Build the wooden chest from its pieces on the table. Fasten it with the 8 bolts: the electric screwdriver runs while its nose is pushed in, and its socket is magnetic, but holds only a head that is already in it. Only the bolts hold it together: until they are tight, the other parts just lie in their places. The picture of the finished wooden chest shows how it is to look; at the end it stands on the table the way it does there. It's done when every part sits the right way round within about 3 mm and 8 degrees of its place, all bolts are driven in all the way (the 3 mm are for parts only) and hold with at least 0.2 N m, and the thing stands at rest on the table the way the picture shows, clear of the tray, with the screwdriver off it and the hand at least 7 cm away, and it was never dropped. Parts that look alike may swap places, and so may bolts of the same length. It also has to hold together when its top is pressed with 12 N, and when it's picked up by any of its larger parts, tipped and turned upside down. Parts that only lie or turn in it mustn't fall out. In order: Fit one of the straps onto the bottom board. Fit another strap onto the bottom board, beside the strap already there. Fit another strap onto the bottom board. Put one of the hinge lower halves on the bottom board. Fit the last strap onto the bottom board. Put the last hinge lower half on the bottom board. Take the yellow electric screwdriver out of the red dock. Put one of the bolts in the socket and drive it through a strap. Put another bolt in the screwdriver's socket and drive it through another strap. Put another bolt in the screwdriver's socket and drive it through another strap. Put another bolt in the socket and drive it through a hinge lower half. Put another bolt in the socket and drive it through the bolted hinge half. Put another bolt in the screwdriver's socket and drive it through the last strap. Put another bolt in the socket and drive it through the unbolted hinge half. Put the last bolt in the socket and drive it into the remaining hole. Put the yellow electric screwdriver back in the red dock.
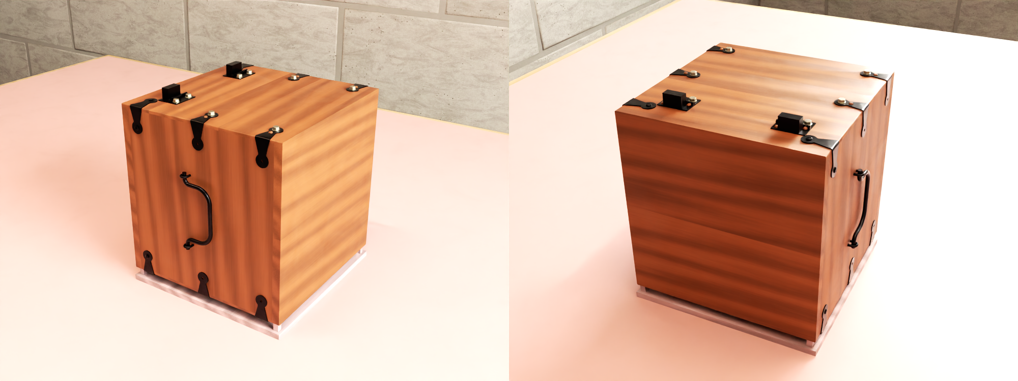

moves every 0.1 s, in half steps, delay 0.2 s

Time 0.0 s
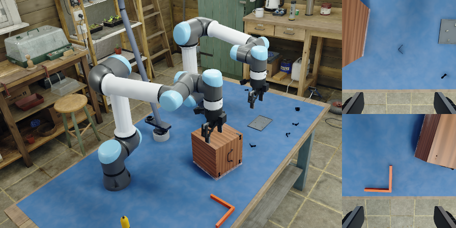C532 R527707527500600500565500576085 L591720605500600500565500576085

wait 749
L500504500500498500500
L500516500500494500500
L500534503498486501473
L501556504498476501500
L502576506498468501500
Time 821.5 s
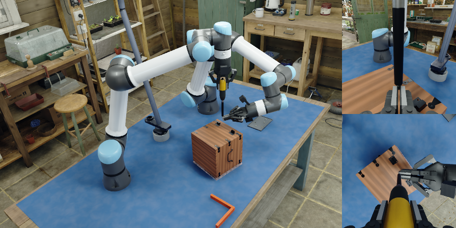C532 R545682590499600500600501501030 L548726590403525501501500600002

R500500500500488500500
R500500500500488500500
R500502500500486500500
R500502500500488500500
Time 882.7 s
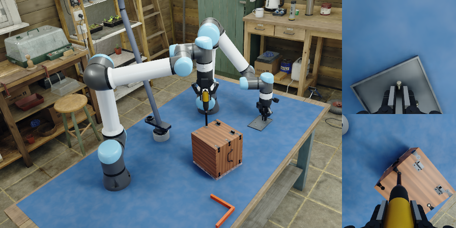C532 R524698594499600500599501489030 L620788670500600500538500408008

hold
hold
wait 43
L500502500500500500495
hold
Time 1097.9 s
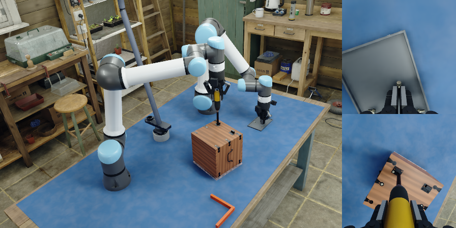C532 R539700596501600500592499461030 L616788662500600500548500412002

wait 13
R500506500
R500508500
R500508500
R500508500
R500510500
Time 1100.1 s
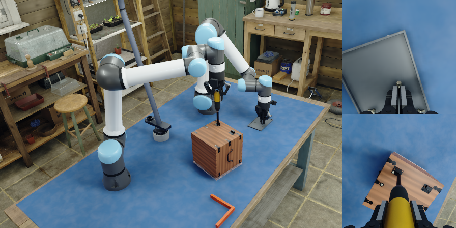C532 R539700596500600500592499461030 L616788662500600500548500412002

R500510500
hold
R500510500
hold
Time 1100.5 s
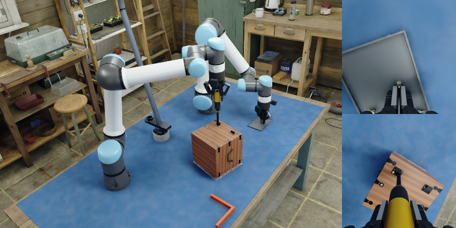C532 R539701596500600500592500461030 L616788662500600500548500412002

R500512500
hold
hold
hold
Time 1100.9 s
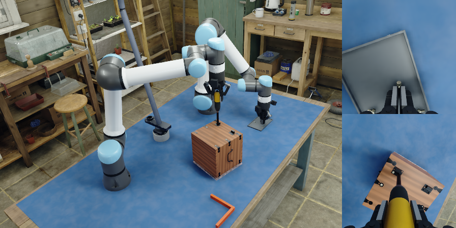C532 R539701596500600500592500461030 L616788662500600500548500412002

hold
hold
hold
hold
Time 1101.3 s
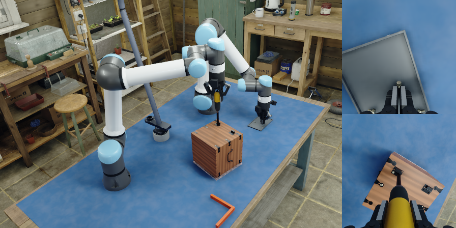C532 R539701596500600500592500461030 L616788662500600500548500412002

R500512500
hold
hold
hold
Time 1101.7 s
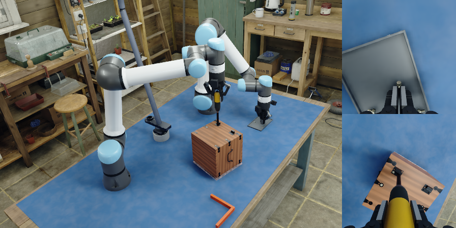C532 R539701596500600500592500461030 L616788662500600500548500412002

hold
hold
hold
hold
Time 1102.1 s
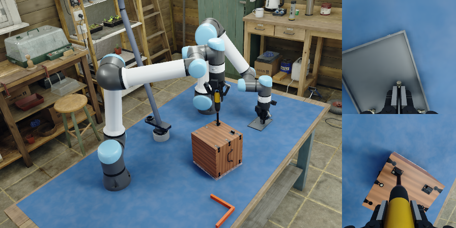C532 R539701596500600500592500461030 L616788662500600500548500412002

R500512500
hold
hold
hold
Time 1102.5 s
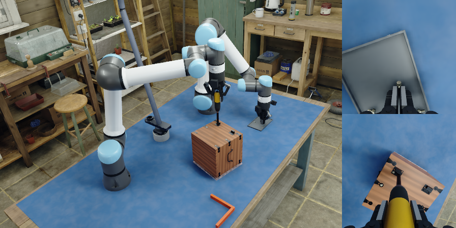C532 R539701596500600500592500461030 L616788662500600500548500412002

hold
hold
hold
hold
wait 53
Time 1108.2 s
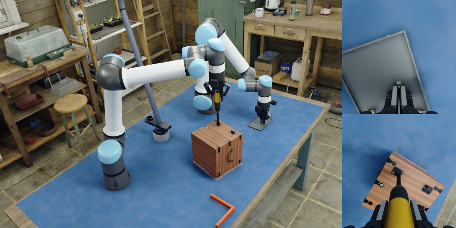C532 R539701596500600500592500461030 L616788662500600500548500412002

hold
hold
hold
hold
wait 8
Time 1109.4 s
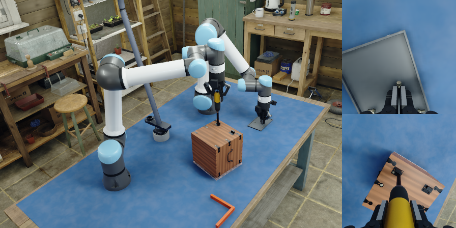C532 R539701596500600500592500461030 L616788662500600500548500412002

hold
hold
hold
hold
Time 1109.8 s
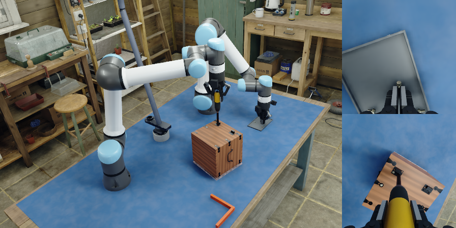C532 R539701596500600500592500461030 L616788662500600500548500412002

hold
hold
hold
hold
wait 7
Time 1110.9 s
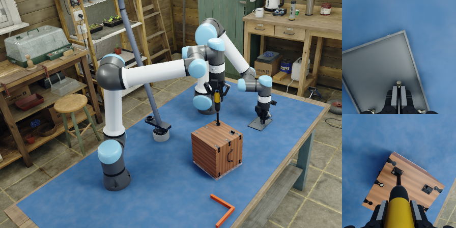C532 R539701596500600500592500461030 L616788662500600500548500412002

hold
hold
hold
hold
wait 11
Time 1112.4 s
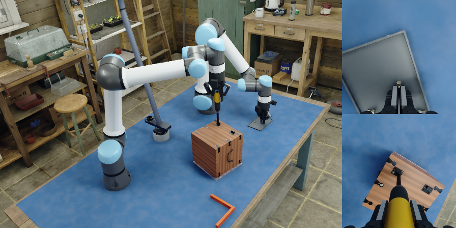C532 R539701596500600500592500461030 L616788662500600500548500412002

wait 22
R500510500
R500504500 L500496500
R500498500 L499488498500498500500
R500494500 L490476490499492506500
R500490500 L481464479499484511500
R500478500 L470454465499470521500
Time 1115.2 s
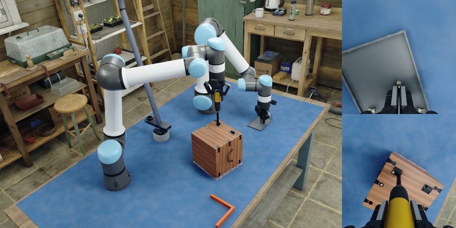C532 R539701596500600500592500461030 L616787661500600500549500413002

R500464497 L458450452499458528500
R507452492 L447448440504450535500
R515442486 L442448434506444541500
R520438480 L440448432513442543500
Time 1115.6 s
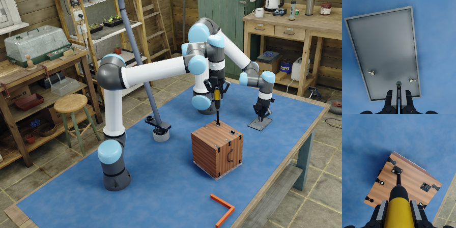C532 R539696595500600500592499461030 L609778654487599498566507425002

R521444479 L443448435517444542500
R518458481 L444450437522446541500
R512472486500500503500 L444450437524446542500
R507486492 L444450437532448541500
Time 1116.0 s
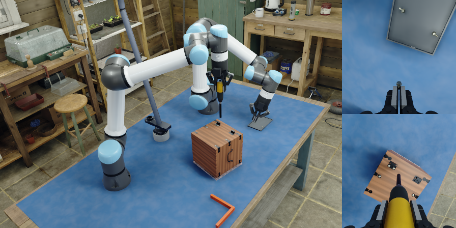C532 R543684592501600500592499461030 L597767640462592496585534460002

L447452440536450540500
L447454440540452540500
L448454439544454537500
L448456439545458536500
